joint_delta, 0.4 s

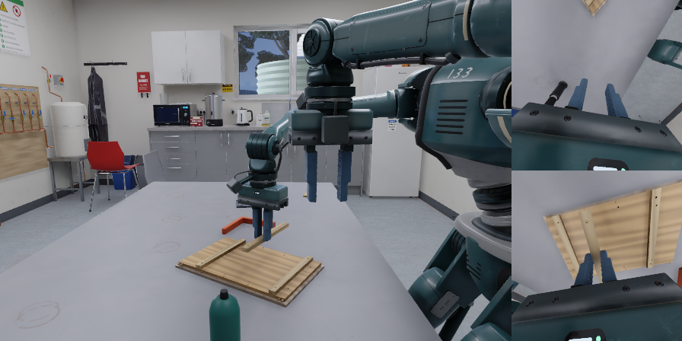R joints 85 11 -102 76 -92 77 6, 496 -12 106, 0 0 -100, 87 -50 0, 15. L joints 110 60 -99 118 -78 93 -27, 388 248 277, 0 0 -100, -100 -9 0, 34. Torso joints 397. Base. Camera 461 730 404, 7 -98 -19, -100 -6 -1

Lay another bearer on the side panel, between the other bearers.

R500501500501500500500485 L500499500500500500501500 B500510500
